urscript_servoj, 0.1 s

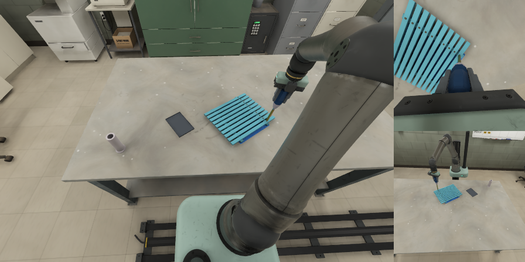R joints 34 26 10 93 -5 61 -6, 517 -238 183, 1 0 -100, -30 -96 -1, 33. Torso joints 429. Base. Camera 5 148 670, 57 -1 -82, -2 -100 0
servoj([0.5936, 0.4492, 0.1723, 1.6283, -0.0798, 1.0697, -0.0990])
rq_move(177)
set_torso([0.429])
set_base([0.000, 0.000, 0.0000])

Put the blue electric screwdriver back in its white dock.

servoj([0.5929, 0.4247, 0.1738, 1.6049, -0.0725, 1.1171, -0.1013])
rq_move(200)
